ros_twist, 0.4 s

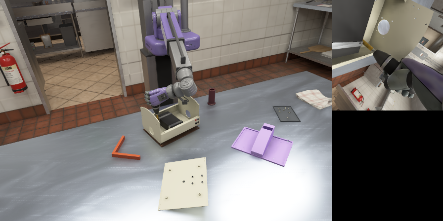R 555 -304 164, -92 -33 -20, 37 -89 -26, 0, tips 37 65 102, 19 31 75, 6 29 74, -8 26 68, -19 28 64. Base. Camera 1535 -523 711, -81 26 -53, 34 94 -6

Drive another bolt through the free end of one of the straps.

twist: {linear: {x: 0.000, y: 0.000, z: 0.000}, angular: {x: 0.00, y: 0.00, z: 0.00}}
gripper: {position: 0.000}
thumb: {thumb_x: 0.000, thumb_y: 0.000, thumb_z: 0.000}
index: {index_x: 0.000, index_y: 0.000, index_z: 0.000}
middle: {middle_x: -0.001, middle_y: 0.003, middle_z: 0.002}
ring: {ring_x: 0.000, ring_y: 0.000, ring_z: 0.000}
little: {little_x: 0.000, little_y: 0.000, little_z: 0.000}
cmd_vel: {linear: {x: 0.000, y: 0.000}, angular: {z: 0.000}}
